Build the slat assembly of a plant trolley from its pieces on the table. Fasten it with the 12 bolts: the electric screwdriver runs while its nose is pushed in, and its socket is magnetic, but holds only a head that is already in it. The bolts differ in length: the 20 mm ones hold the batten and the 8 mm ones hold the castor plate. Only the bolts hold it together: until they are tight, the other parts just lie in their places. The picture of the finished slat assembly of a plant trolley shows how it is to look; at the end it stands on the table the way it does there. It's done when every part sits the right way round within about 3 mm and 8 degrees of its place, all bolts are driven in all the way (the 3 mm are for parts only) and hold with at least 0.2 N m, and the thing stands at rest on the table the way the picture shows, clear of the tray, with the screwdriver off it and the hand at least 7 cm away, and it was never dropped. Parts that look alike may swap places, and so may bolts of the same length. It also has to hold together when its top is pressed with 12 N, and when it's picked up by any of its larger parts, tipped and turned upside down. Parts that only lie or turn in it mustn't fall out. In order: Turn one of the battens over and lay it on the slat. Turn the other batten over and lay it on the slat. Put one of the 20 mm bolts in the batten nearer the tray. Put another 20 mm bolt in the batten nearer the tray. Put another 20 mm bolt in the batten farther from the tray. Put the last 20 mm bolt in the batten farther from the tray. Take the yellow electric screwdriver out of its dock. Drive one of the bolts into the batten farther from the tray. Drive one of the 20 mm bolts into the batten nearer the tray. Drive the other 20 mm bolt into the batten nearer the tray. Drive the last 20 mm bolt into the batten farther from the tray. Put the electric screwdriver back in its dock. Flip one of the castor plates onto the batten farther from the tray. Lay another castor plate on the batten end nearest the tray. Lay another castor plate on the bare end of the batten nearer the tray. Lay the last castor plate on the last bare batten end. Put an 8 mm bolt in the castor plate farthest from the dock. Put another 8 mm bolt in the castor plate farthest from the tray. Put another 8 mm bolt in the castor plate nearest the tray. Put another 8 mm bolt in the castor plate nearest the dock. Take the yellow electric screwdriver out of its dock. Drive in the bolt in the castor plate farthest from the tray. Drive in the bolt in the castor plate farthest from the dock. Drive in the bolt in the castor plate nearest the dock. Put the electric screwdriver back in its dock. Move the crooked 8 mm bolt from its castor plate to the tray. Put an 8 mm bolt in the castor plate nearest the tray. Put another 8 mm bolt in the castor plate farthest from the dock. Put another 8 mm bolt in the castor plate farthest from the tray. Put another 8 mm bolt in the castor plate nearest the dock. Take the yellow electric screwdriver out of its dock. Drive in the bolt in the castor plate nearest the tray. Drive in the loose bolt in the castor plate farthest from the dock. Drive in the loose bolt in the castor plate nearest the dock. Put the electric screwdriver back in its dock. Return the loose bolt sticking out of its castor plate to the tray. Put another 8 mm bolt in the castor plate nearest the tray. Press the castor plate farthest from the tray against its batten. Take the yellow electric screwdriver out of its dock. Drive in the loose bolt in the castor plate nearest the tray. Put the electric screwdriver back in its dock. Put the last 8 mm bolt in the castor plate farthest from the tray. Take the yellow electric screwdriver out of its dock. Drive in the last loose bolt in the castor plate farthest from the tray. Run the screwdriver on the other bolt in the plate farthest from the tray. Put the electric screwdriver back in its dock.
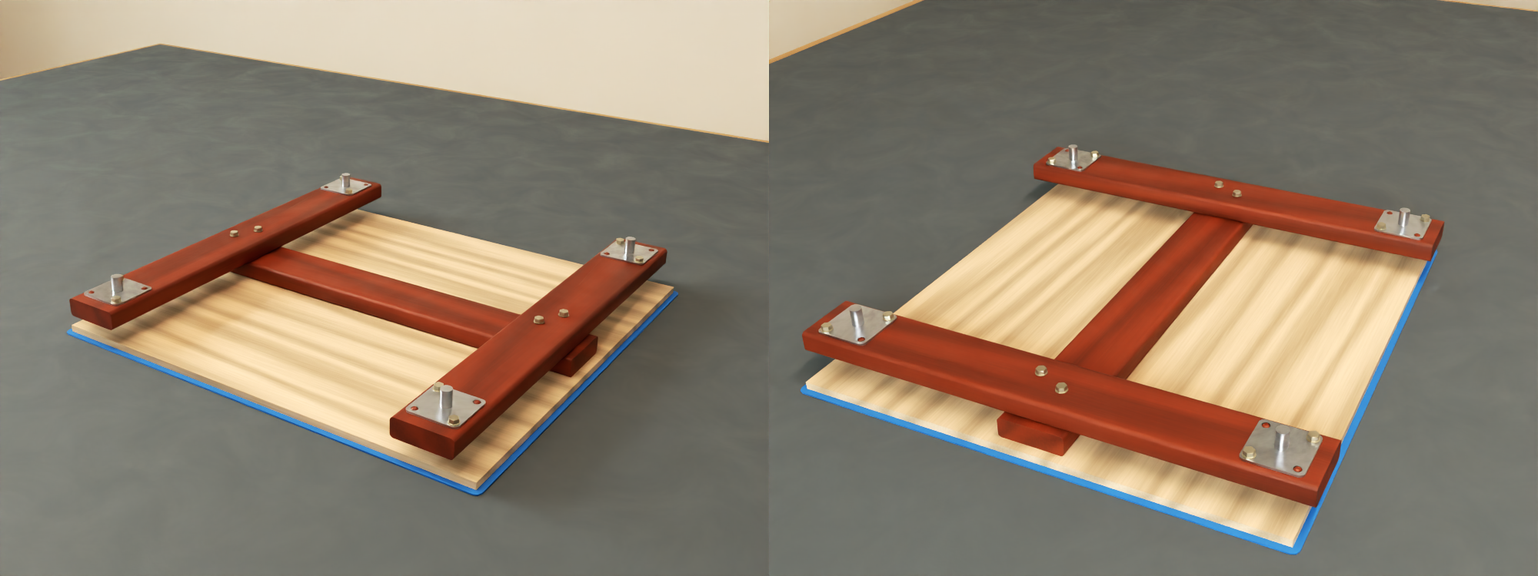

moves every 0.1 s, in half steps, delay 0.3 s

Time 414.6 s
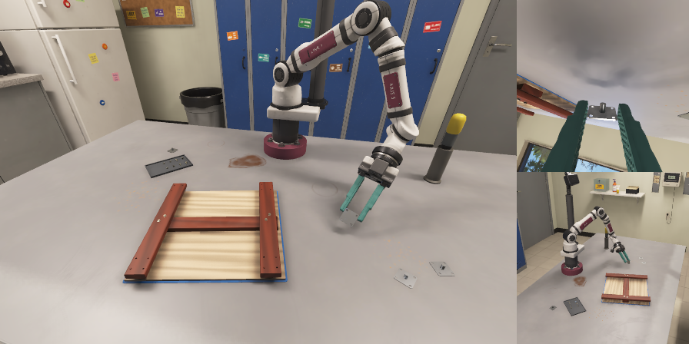C531 R553597359441561447578525442033

R496482500537462550500
R496484500537464550500
R498486500537464550500
R498488500537462548500
